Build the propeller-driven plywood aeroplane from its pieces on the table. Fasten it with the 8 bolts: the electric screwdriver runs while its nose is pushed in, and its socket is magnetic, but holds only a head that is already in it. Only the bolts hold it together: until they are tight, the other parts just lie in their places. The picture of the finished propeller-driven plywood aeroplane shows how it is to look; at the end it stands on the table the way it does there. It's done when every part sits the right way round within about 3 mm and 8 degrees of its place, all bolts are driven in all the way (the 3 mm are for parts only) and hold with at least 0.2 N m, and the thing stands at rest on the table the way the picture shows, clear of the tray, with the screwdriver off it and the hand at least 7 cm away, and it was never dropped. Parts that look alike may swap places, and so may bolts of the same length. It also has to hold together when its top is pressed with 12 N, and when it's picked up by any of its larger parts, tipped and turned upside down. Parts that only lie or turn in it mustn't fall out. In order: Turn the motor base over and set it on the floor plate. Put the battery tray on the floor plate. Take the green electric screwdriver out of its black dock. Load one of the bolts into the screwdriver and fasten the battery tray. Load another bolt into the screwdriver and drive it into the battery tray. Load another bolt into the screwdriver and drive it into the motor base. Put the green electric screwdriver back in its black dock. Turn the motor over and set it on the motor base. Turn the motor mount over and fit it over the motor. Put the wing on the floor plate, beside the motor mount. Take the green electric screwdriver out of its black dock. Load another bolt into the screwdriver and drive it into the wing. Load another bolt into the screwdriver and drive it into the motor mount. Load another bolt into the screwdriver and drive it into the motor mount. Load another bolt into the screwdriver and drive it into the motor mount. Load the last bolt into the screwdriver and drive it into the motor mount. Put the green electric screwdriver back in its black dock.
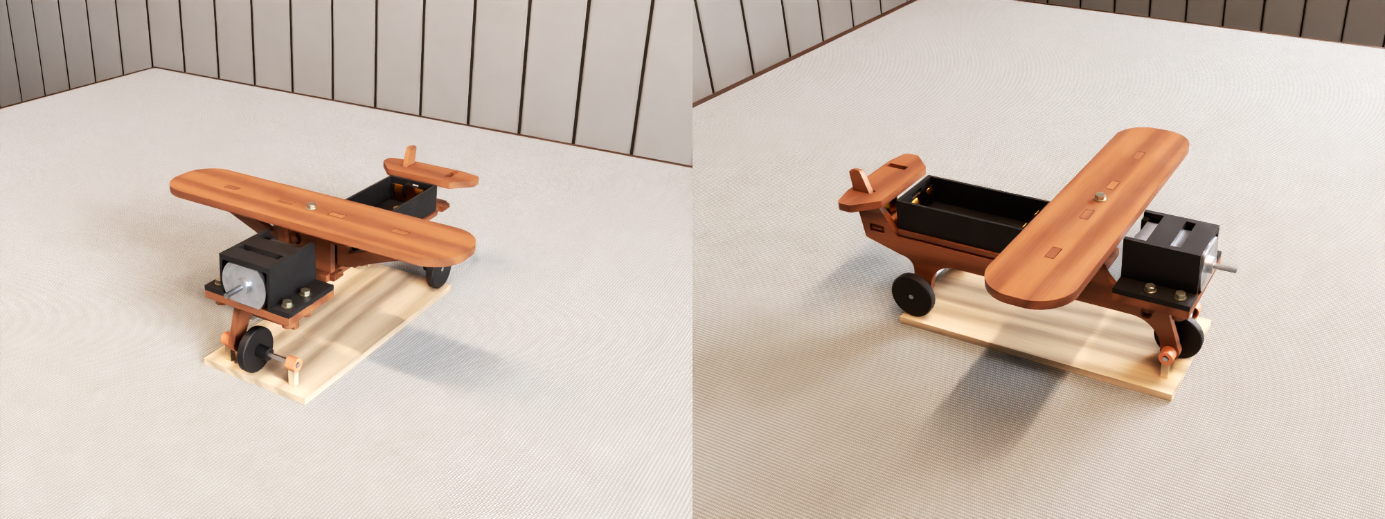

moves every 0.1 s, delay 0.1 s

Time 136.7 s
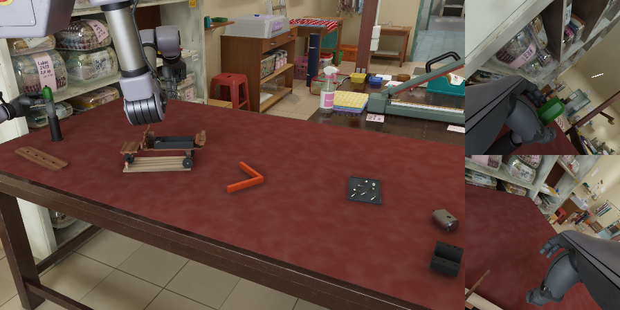C525 R445598591500600500495500600075t515502624i525591626m505592625r489540566l473538559e444580492 L317614622592500539539506408046t515485625i523424626m505423625r487423622l466426609e295568518

Lt500496500i499505500m500505500r500505500l501505500
Lt500496500i499506500m500505500r500505500l501505500
Lt500495500i499506500m500505500r500506500l501505500
Lt500495500i499506500m500505500r500506500l501505500
Lt500495500i500501500m500505500r501506500l501504500
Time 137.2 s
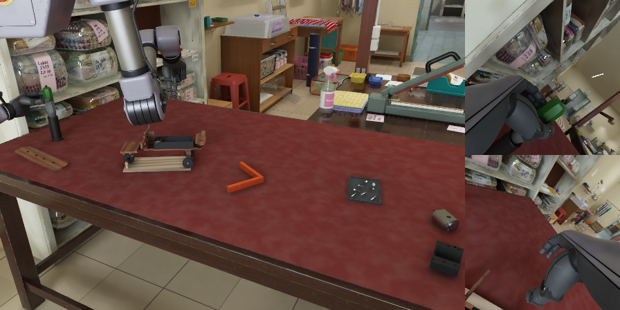C525 R445598591500600500495500600075t515502624i525591626m505592625r489540566l473538559e444580492 L317614622592500539539506408033t515479625i522431626m505430625r487430622l468433609e295568518

L500500500t500499500m500505500r501506500l501504500
Lt500497499i500504499m500501499r500501500
Lt501483495i499511497m500503498r500503499
Lt503469490i499516495m500506497r500505498
Lt504464487i498519494m500509497r500506498
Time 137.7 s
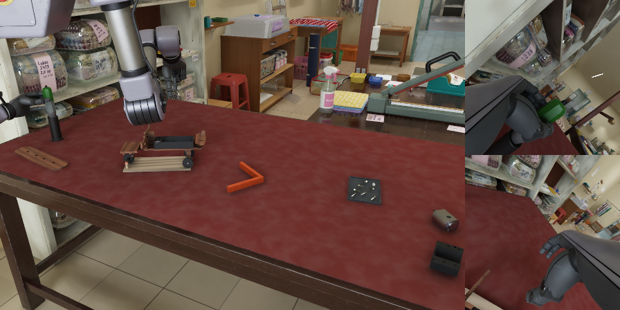C525 R445598591500600500495500600075t515502624i525591626m505592625r489540566l473538559e444580492 L317614622592500539539506408028t515476624i522433625m505433625r488434622l469438609e295568518

L500495500
L500488500i498520493m500509497
L499476500
L499466500
L499457500
